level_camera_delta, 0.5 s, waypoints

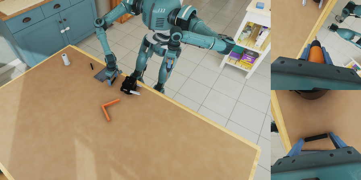R -171 1004 928, 0 100 0, -39 0 -92, 90. L 214 727 810, 0 100 0, 31 0 95, 35. Base. Camera 1019, 0 77 64, 100 0 0

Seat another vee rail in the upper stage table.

R500501500500500500456 L500499500500500500490 B500500500
